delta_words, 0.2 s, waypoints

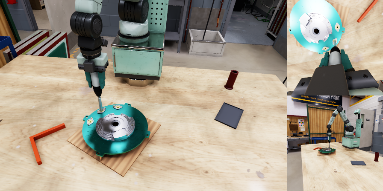R -167 409 577, 1 100 1, -99 1 13, 35. Camera 600, 2 62 78, 100 -3 0

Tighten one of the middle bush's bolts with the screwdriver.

R left 2 down 2 near 1 tipaway 0 close 35
